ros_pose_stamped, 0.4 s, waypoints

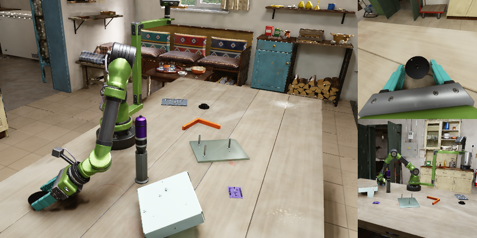R 30 -423 778, -71 -41 -57, -50 86 0, 67. Camera 668 -895 1361, -36 84 -41, 91 41 4
pose: {position: {x: 0.0303, y: -0.4225, z: 0.7783}, orientation: {x: 0.232, y: -0.855, z: 0.121, w: 0.447}}
gripper: {position: 0.0667}

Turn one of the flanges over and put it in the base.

pose: {position: {x: 0.0271, y: -0.4239, z: 0.7764}, orientation: {x: 0.232, y: -0.855, z: 0.119, w: 0.449}}
gripper: {position: 0.0666}
